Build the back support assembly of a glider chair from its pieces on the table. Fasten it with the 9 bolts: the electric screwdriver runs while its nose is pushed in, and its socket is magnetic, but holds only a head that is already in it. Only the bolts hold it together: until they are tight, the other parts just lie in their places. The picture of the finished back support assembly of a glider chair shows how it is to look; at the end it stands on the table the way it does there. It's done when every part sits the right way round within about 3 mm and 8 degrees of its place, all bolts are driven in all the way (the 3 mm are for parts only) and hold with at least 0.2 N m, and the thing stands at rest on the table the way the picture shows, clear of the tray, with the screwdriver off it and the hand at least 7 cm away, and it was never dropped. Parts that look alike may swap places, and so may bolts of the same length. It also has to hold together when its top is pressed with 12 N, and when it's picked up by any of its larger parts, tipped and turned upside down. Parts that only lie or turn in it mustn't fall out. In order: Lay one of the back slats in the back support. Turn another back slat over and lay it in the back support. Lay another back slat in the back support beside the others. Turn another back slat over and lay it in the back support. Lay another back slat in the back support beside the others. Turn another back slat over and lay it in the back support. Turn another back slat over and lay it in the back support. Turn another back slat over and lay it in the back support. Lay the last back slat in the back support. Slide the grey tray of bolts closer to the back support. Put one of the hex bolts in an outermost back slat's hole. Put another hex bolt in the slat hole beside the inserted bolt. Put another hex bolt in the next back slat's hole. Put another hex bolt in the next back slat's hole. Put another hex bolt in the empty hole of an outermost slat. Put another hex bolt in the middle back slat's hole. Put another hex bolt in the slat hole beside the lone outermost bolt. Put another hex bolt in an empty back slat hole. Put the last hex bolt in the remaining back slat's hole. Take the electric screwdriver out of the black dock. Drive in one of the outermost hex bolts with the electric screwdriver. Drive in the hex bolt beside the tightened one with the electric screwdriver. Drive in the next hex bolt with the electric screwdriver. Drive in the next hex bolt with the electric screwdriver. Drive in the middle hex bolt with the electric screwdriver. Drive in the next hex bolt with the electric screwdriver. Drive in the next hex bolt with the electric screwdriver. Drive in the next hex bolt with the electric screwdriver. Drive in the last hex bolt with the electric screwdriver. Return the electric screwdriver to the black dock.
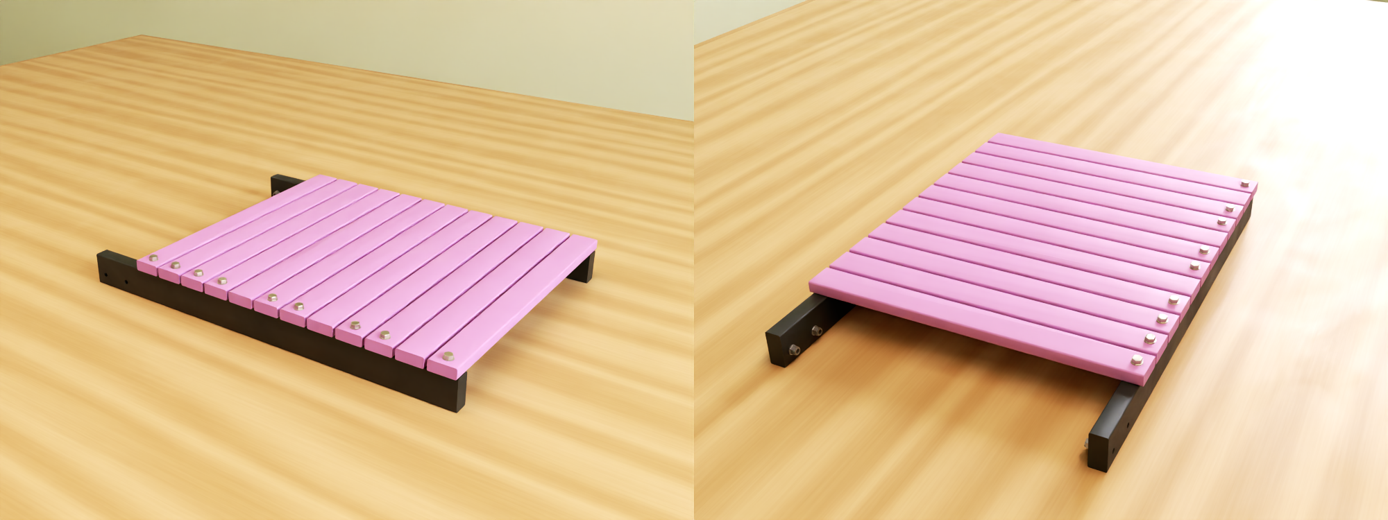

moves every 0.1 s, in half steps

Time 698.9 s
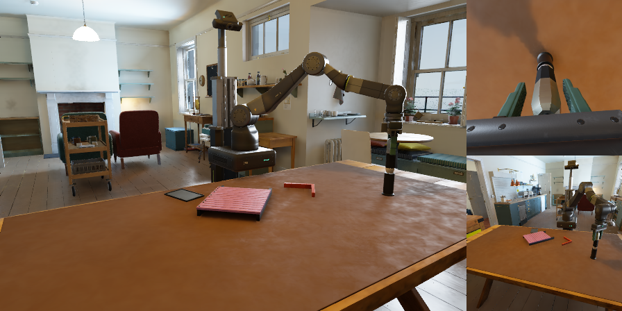C511 R654563570500600499471500404056e588469625

R498434500
R498422502
R496420502
R498426502
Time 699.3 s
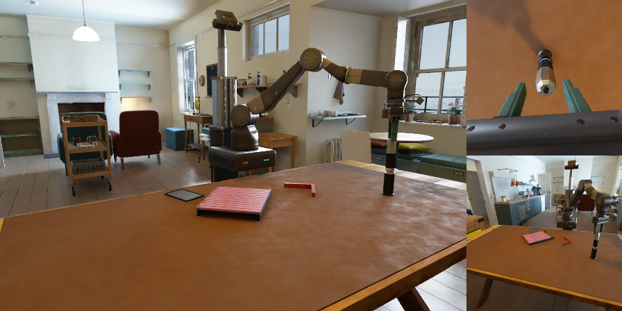C511 R654547570501600499471500404056e585464627

R496440500
R496456500
R498468500
R498482502
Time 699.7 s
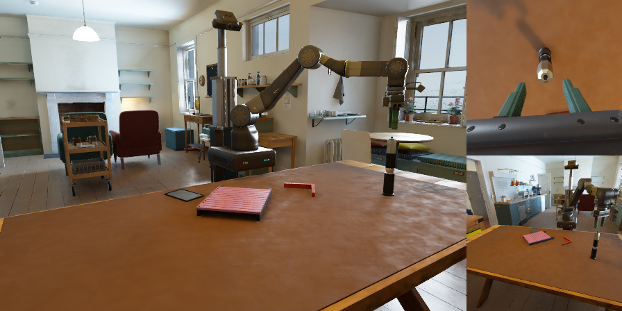C511 R654537570501600499471500404056e583462628

hold
hold
hold
hold
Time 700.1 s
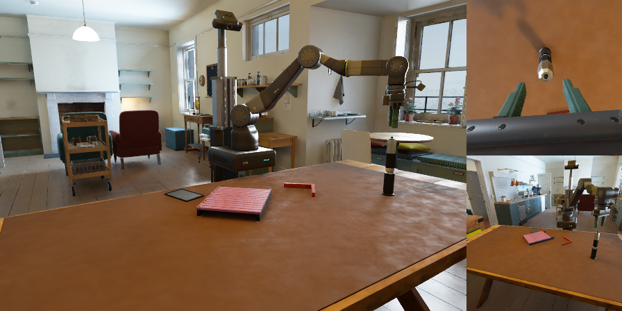C511 R654537570500600499471500404056e583462628

hold
hold
hold
hold
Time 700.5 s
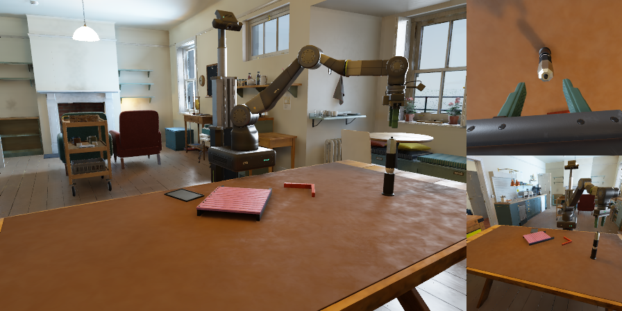C511 R654537570500600499471500404056e583462628

done
